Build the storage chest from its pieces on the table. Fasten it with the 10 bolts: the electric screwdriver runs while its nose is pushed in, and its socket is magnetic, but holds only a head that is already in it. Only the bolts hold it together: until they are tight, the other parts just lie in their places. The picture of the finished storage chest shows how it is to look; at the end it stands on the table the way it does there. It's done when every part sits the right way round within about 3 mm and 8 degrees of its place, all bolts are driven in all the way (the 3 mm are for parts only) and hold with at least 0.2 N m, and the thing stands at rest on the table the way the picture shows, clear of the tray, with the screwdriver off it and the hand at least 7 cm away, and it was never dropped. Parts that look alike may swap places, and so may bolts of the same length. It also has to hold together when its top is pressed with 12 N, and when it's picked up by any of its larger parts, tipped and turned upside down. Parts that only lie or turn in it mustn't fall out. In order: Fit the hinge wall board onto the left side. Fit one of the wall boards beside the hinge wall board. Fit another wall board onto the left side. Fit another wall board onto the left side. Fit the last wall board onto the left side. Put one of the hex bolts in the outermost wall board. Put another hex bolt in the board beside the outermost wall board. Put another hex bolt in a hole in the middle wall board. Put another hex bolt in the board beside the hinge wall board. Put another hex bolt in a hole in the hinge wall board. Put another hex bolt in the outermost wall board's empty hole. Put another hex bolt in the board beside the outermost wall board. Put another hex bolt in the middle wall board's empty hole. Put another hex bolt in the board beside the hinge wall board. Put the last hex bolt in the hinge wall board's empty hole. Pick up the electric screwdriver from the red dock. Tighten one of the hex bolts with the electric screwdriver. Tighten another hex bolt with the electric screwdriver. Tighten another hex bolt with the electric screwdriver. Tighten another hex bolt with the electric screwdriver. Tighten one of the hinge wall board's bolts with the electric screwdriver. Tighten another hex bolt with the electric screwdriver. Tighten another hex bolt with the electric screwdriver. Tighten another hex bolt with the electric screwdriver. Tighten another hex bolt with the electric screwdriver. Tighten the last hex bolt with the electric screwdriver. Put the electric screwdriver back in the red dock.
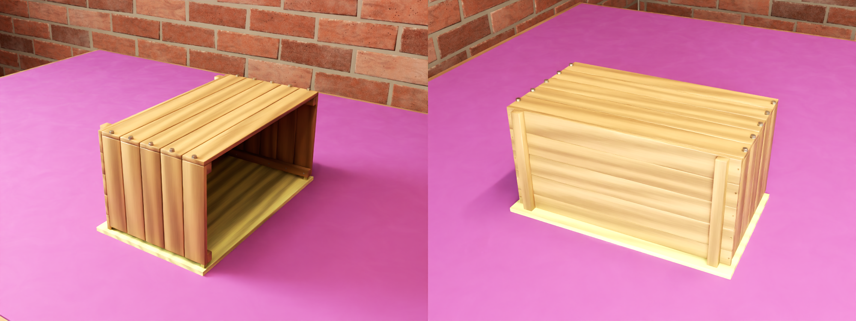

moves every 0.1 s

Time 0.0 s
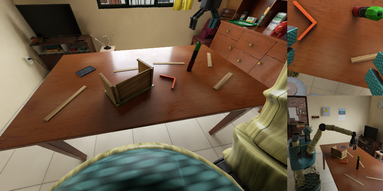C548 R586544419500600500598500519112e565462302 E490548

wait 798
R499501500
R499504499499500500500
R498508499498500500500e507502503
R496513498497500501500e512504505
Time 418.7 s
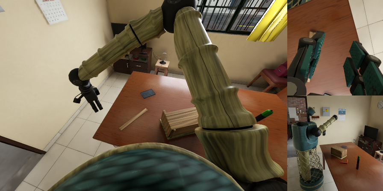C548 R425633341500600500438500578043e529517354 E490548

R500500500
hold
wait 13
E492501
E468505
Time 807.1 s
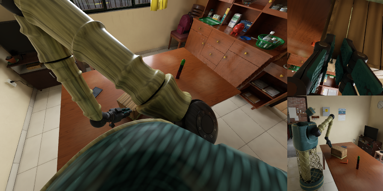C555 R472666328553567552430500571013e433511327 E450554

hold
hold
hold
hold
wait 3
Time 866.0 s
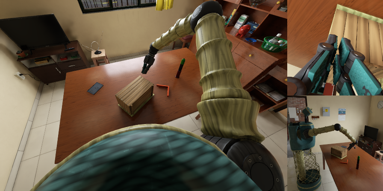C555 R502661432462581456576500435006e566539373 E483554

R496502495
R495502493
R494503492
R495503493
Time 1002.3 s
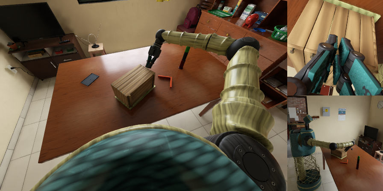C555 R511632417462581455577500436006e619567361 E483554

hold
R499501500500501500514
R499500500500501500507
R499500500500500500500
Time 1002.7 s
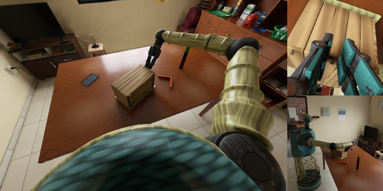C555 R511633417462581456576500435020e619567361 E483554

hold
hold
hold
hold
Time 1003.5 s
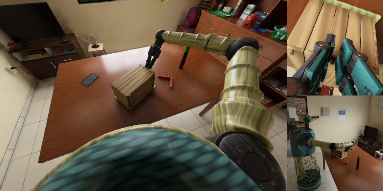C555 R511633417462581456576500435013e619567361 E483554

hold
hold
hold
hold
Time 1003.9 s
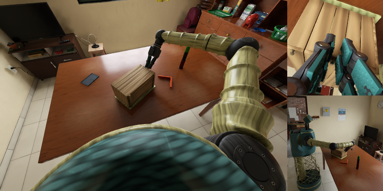C555 R511633417462581456576500435013e619567361 E483554

hold
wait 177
R500499500
R499496501
R498491502501499499500
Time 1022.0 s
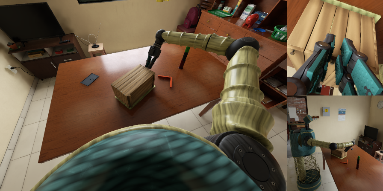C555 R511632417462581456576500435013e619567361 E484554

R493483503502497498500e493493504
R487476504504495497500
R476472504506492496500
R468471504508490494500
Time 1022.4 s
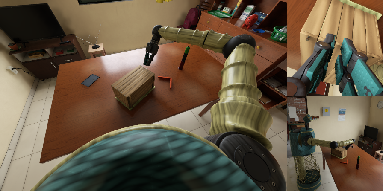C555 R506626419469585458581501441013e613564364 E484554

R459473502509489494500e462479515
R454479499510489494500
R450484499511488494500e454482514
R448487502511488494500
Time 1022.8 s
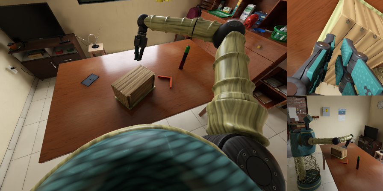C555 R490616420481592465589501454013e595553370 E483554

R447491502512488495500e449485512
R448492503512488496500
R448493502512488496500e451487507
R446492501512488497500
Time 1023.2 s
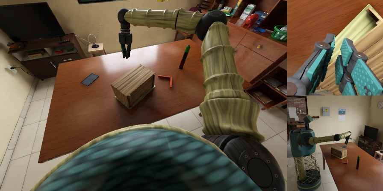C555 R465610421494598481596500473013e573546374 E483554

R446494500513488498500e452489503
R446495499513488498500
R447498500513488499500e453492500
R447501502513487499500
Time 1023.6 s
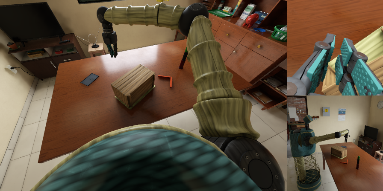C555 R444608421499600496599500489013e552541374 E483554

R447503502513487500500e456498497
R448503501514488501500
R449506500514488501500e462501496
R449508501514487502500
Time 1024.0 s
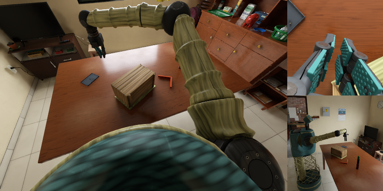C555 R419609421498599517600500510013e533540372 E483554

R449515500513487503500e466506495
R451521498513487503500
R455527497513487504500e474513496
R460531497513486505500
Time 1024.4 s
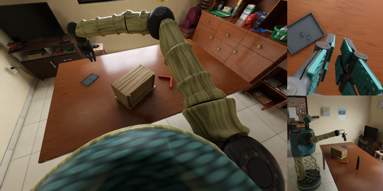C555 R398618420490594534596500529013e518544370 E483554

R466539497513486506500e486520500
R471543497513487506500
R477547498513487507500e495525504
R482549498512486507500
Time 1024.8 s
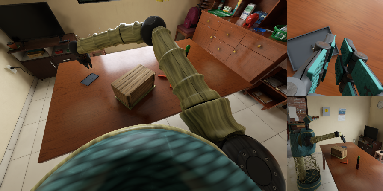C555 R385635419475585547588500547013e512552370 E483554

R486549498511487507500e502529505
R488545497509488507500
R491539496507490506500
R494531497506493505500
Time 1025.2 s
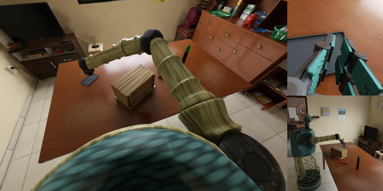C555 R379654418459575552579500562013e512563371 E484554

R497523498504495504500
R500516499502497503500e505516502
R501510500
R501506499
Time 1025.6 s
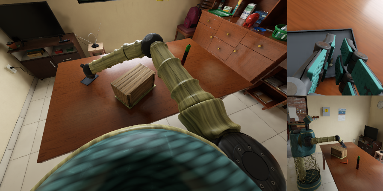C555 R378659417454571553576500565013e512567372 E484554

hold
hold
hold
hold
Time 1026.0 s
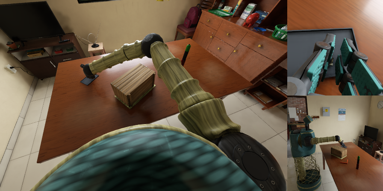C555 R378660417454571553576501565013e513568372 E483554

hold
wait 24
R500500501
R500501502500501500500
R500503502500502500500
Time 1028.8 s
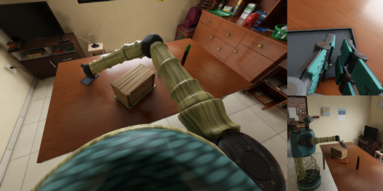C555 R378660418454571553576501565013e512568372 E483554

R500505501500503500500
R500505501
R500504501
R500503500
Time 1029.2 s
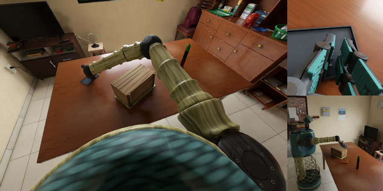C555 R378662419455571555578501563013e511569371 E484554

R500503499
hold
R500501500
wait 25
R500500500500501500487
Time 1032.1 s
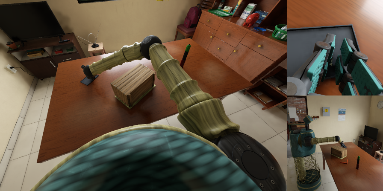C555 R378663418455571555578501563013e511570371 E483554

hold
hold
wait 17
R500498500
R501494500500501499500
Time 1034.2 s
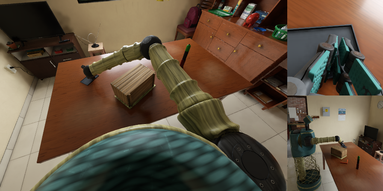C555 R378663418456571555578501562006e511570371 E483554

R505485501498502498500
R510475502496504497500
R516465502494507496500e510474501
R522460498491510494500
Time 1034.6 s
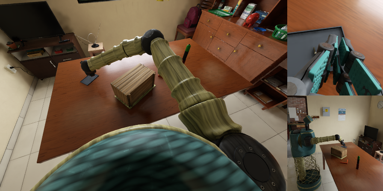C555 R382653419462575554582500557006e513562372 E483554

R527457498489512494500e514469500
R529456500488513494500
R531458501487513494500e516475500
R533459500487513494500
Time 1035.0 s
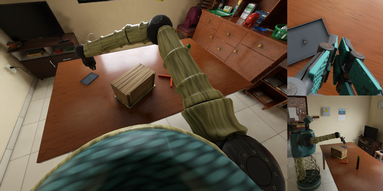C555 R393636419476585548590501543006e520548372 E483554

R534461499487513494500e518480500
R535461499487513495500
R538463500486513496500e523485501
R543466500486513496500
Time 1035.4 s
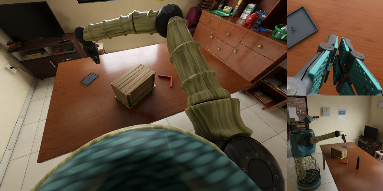C555 R410618419491594532597501523006e530541372 E483554

R546472499487513497500e532490502
R548475498487513498500
R551480500486513499500e538496502
R552486502486512499500
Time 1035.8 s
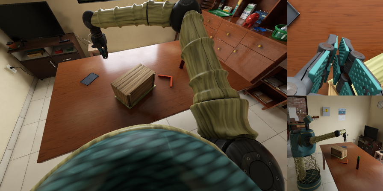C555 R431607419498599514600501504006e545536373 E483554

R553494503486512499500e540505502
R554497503486513500500
R554501501487513501500e546510501
R554504500487512502500
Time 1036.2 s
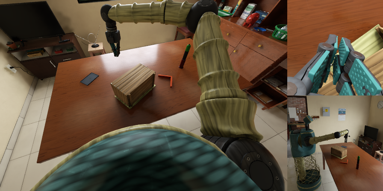C555 R451605420499600498599501488006e564538373 E484554

R553507498487512502500e548514497
R552509496487512503500
R551510496487512503500e547517493
R551511497488512503500
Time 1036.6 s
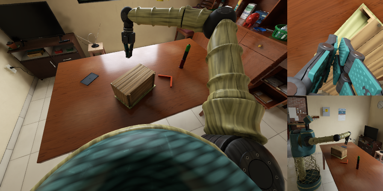C555 R475609419492597479595501468006e584544371 E483554

R552514499488512504500e547519490
R551515498488511505500
R551517498489511506500e547522486
R549516498490512506500
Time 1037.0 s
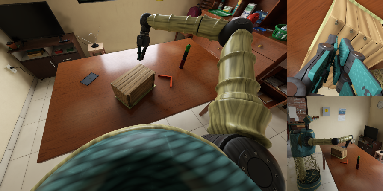C555 R497615418480592465588501452006e605552366 E483554

R545517497490511505500
R539516495491510505500e535520484
R531517494492508505500
R526516494494506504500
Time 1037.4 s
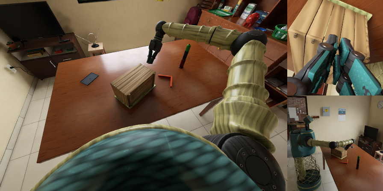C555 R515622417467584457580501439006e621560359 E484554

R518513494496505503500
R509510495
R504507497499501501500
R501505498499501500500
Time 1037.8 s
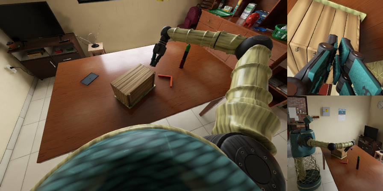C555 R520627415462581456577501436006e626563356 E483554

hold
R500500499
hold
hold
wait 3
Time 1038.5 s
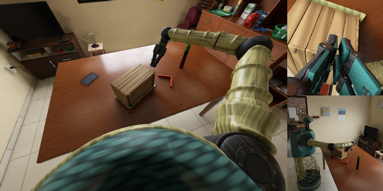C555 R521628415462581456576500435006e626563356 E483554

hold
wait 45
R498500498
R497500497
R495500495
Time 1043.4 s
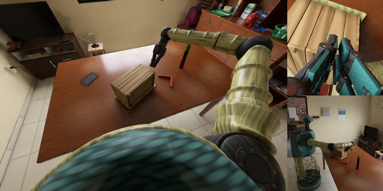C555 R520628414462581456576500435006e626563356 E483554

R493500493
R494501493
R496501496
R497502498
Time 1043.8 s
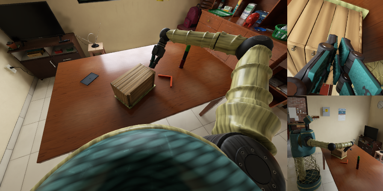C555 R518629412462581456576500435006e626563356 E484554

R498503498
hold
R500501499e501505500
hold
